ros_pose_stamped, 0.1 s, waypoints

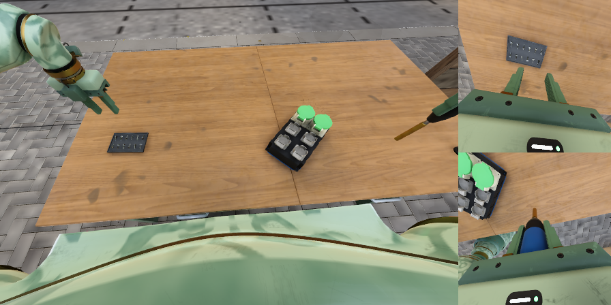R 351 -555 286, 0 -1 -100, 0 -100 1, 36. L 520 355 190, 0 1 -100, -6 -100 -1, 45. Base. Camera 141 -6 562, 45 -4 -89, -9 -100 0
right_pose: {position: {x: 0.3506, y: -0.5550, z: 0.2858}, orientation: {x: 1.000, y: 0.000, z: 0.000, w: 0.003}}
right_gripper: {position: 0.0362}
left_pose: {position: {x: 0.5198, y: 0.3546, z: 0.1903}, orientation: {x: -1.000, y: 0.029, z: 0.000, w: 0.004}}
left_gripper: {position: 0.0446}
base: {forward: 0.0000, left: 0.0000, turn_left: 0.000}

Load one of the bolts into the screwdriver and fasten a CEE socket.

right_pose: {position: {x: 0.3550, y: -0.5229, z: 0.2911}, orientation: {x: 1.000, y: -0.001, z: 0.004, w: -0.002}}
right_gripper: {position: 0.0262}
left_pose: {position: {x: 0.5195, y: 0.3554, z: 0.1819}, orientation: {x: -0.999, y: 0.032, z: 0.000, w: -0.003}}
base: {forward: -0.0001, left: 0.0005, turn_left: 0.000}
